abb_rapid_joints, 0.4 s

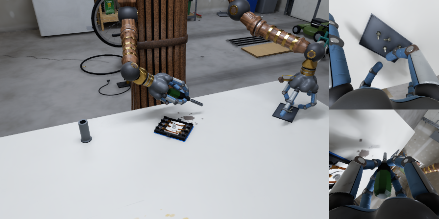R joints 19 -13 -4 89 57 -86 -91, 452 -87 110, 17 83 -53, 33 46 83, 27, tips 0 -24 178, 25 -1 178, 0 23 178, -22 -1 179. L joints 11 21 15 60 -5 -80 -4, 642 448 45, 0 0 -100, -94 -34 0, 20, tips 0 20 163, 144 0 159, 0 -20 163, -146 0 157. Torso joints 627. Base. Camera 1401 -571 745, -77 32 -56, 38 93 1
T_ROB_R: MoveAbsJ [19.1,-13.0,-3.6,89.1,57.2,-85.8,-90.8], vmax, fine, tool0;
T_ROB_R: g_MoveTo 27.1;
T_ROB_R: Set_thumb [0.0,-24.2,178.2];
T_ROB_R: Set_index [24.8,-1.3,177.7];
T_ROB_R: Set_middle [0.1,22.5,177.8];
T_ROB_R: Set_ring [-21.9,-1.1,178.7];
T_ROB_L: MoveAbsJ [11.2,21.0,14.6,59.7,-4.9,-79.9,-4.1], vmax, fine, tool0;
T_ROB_L: g_MoveTo 20.5;
T_ROB_L: Set_thumb [0.0,20.0,163.0];
T_ROB_L: Set_index [144.5,-0.4,159.0];
T_ROB_L: Set_middle [0.1,-20.0,162.7];
T_ROB_L: Set_ring [-145.6,0.0,157.5];
Set_torso [627.5];
Set_base [0.0,0.0,0.0];

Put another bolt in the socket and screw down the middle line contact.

T_ROB_R: MoveAbsJ [19.1,-13.0,-3.6,89.3,57.2,-85.8,-90.7], vmax, fine, tool0;
T_ROB_R: g_MoveTo 12.3;
T_ROB_R: Set_thumb [-3.0,3.8,160.2];
T_ROB_R: Set_index [-7.2,-2.3,158.7];
T_ROB_R: Set_middle [0.1,-12.5,154.8];
T_ROB_R: Set_ring [17.6,-1.1,150.2];
T_ROB_L: MoveAbsJ [11.7,20.8,13.4,56.2,-4.7,-76.5,-9.6], vmax, fine, tool0;
T_ROB_L: Set_thumb [0.0,19.9,163.1];
T_ROB_L: Set_index [146.5,-0.4,157.7];
T_ROB_L: Set_middle [0.1,-20.7,163.3];
T_ROB_L: Set_ring [-145.7,0.0,157.4];
Set_base [0.1,0.0,0.0];
